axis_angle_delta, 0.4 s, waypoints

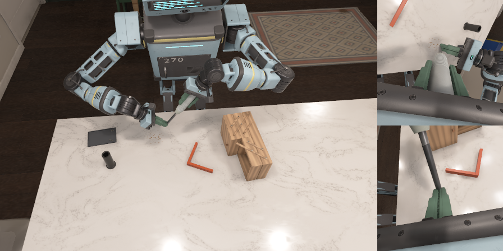R 396 -116 167, 0 73 -68, 100 0 0, 1. L 396 -16 303, 1 -54 -84, 1 -84 54, 32. Base. Camera 1159 -60 1166, -60 4 -80, 8 100 -1

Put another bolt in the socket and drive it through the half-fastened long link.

right position: 0.1 0.1 0.0; rotation: -0.92 0.25 -0.32 0.1; gripper: 1.5
left position: -0.1 0.0 0.1; rotation: 0.16 0.93 -0.32 0.2; gripper: 0.1
base: 0.0 -0.1 0.0
